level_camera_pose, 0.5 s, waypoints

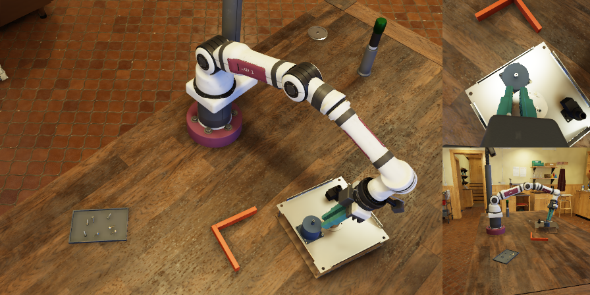R 273 1007 552, -41 91 8, 20 0 98, 10. Camera 1880, 1 79 61, 100 -2 0
R568752388459591508520500598010

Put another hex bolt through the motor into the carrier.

R546748392465593508500492600014
